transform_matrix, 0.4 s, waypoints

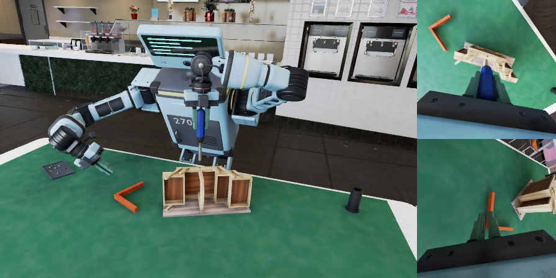R 483 -210 849, -36 61 -71, -1 76 65, 9. L 427 145 1071, -1 0 -100, -50 87 0, 28. Base. Camera 1278 437 1386, -89 -27 -38, -31 95 3
right matrix: -0.932 -0.010 -0.363 0.483 -0.244 0.757 0.606 -0.210 0.269 0.653 -0.708 0.849; gripper: 0.009
left matrix: -0.867 -0.498 -0.005 0.427 -0.498 0.867 -0.001 0.145 0.005 0.002 -1.000 1.071; gripper: 0.028
base: 0.000 0.000 0.000

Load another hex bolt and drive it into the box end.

right matrix: -0.816 -0.517 -0.260 0.493 -0.577 0.696 0.428 -0.304 -0.041 0.499 -0.866 0.846
left matrix: -0.867 -0.499 -0.004 0.427 -0.499 0.867 0.001 0.146 0.003 0.003 -1.000 1.069; gripper: 0.000
